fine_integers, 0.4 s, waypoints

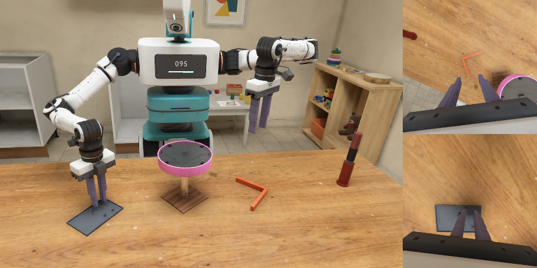R 465 -307 29, 0 0 -100, -67 74 0, 22. L 440 230 268, 0 0 -100, 59 -81 0, 52. Base. Camera 1258 -123 655, -88 17 -44, 17 98 4
46512,-30663,2853,11211,-29316,-20,2199,44039,22983,26841,29879,9691,13,5233,0,0,0

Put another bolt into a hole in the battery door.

46525,-30730,1275,11457,-29213,-18,1499,44041,22981,26839,29884,9695,-1,5233,-2,0,-2
